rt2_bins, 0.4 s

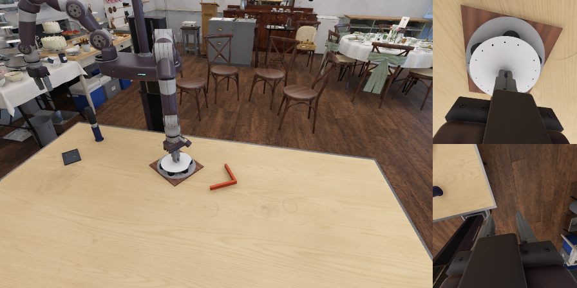R 223 -513 257, -1 0 -100, -5 -100 0, 48. L 436 335 49, 1 1 -100, -85 53 0, 5. Base. Camera 1240 691 782, -79 -15 -59, -20 98 2

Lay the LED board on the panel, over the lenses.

0 128 128 128 128 128 128 125 127 126 126 128 128 128 255 128 128 128
